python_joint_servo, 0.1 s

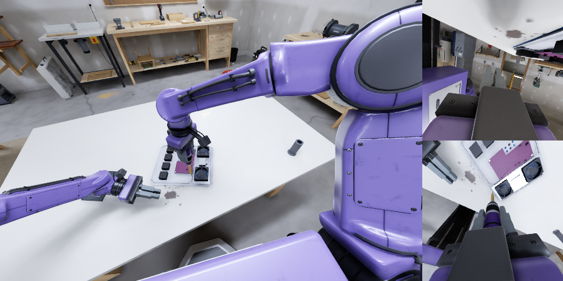R joints 146 4 47 100 -10 -73 25, 430 1 246, -1 0 -100, 78 -63 -1, 32. L joints 109 56 31 105 22 -69 69, 377 147 94, -29 -90 -32, 95 -30 -1, 9. Torso joints 706. Base. Camera 126 -17 659, 64 -15 -75, -22 -97 0
right.servo_j([2.551, 0.068, 0.821, 1.745, -0.174, -1.273, 0.441])
right.gripper.move(0.032)
left.servo_j([1.896, 0.982, 0.548, 1.834, 0.392, -1.212, 1.210])
left.gripper.move(0.009)
torso.move(0.706)
base.move(0.000, 0.000, 0.000)

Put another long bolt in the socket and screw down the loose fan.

right.servo_j([2.436, 0.072, 0.770, 1.573, -0.203, -1.333, 0.362])
right.gripper.move(0.000)
left.servo_j([2.070, 0.978, 0.431, 1.819, 0.232, -1.173, 1.328])
left.gripper.move(0.010)
torso.move(0.705)
